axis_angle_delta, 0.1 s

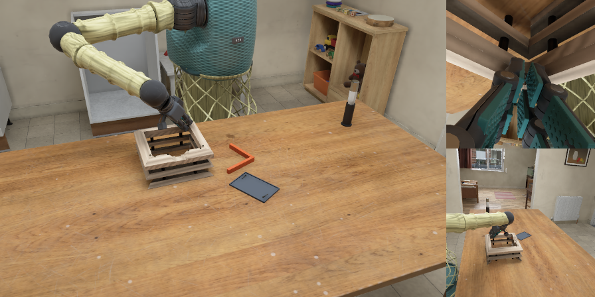R 535 -408 128, -29 57 -77, -93 -36 9, 6. Base. Camera 1705 -862 816, -74 39 -54, 46 89 1

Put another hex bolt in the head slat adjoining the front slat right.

position: 0.0 0.0 0.2; rotation: -0.85 -0.47 0.24 0.1; gripper: 0.6
base: 0.0 0.0 0.0
